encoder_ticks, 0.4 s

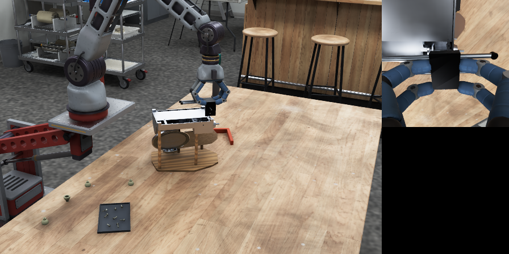R joints 1 23 101 -3 55 -38, 838 -20 246, 3 -5 -100, 78 63 -1, 33, tips 18 -24 130, 18 24 130, -18 24 130, -18 -24 130. Torso joints 380. Base. Camera 1390 -1455 825, -36 84 -40, 91 41 2
2058,2313,3193,2011,2669,1618,33,18,-24,130,18,24,130,-18,24,130,-18,-24,130,380,0,0,2048

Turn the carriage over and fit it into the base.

2144,2314,3203,2041,2680,1538,18,18,-18,126,18,13,126,-18,13,126,-18,-12,125,380,0,0,2048
